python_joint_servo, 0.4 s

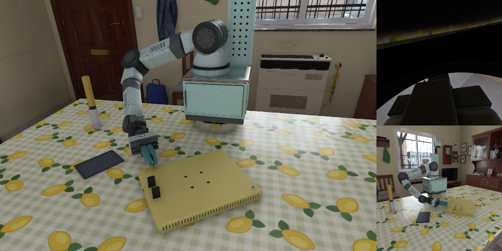R joints 98 106 50 110 25 27 28, 409 -144 821, 76 64 -10, -64 77 0, 6. Camera 1001 154 1282, -85 -25 -46, -26 96 -4
arm.servo_j([1.713, 1.842, 0.876, 1.921, 0.442, 0.464, 0.493])
arm.gripper.move(0.006)

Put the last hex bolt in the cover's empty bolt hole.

arm.servo_j([1.692, 1.837, 0.882, 1.883, 0.447, 0.489, 0.507])
arm.gripper.move(0.000)
